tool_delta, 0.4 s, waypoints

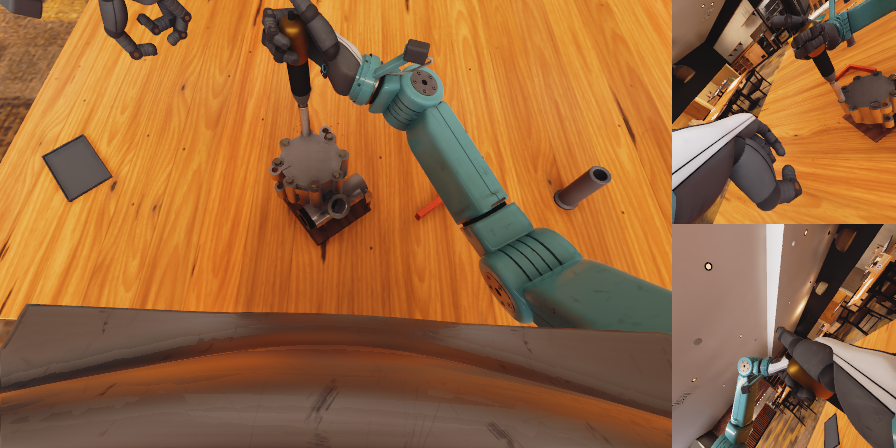R -98 260 347, -84 -28 -46, -44 -14 89, 0, tips 68 94 79, 21 38 82, 5 30 70. L -257 335 431, 0 100 1, -78 0 -62, 8, tips 18 -30 107, 18 -64 108, 7 -43 74. Base. Head 3 66. Camera 594, 0 92 40, 100 0 0

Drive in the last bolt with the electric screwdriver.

R519497507500501501500t496502501i501500492m500503492 L500500500500500500501t500500499i500500500m500500500
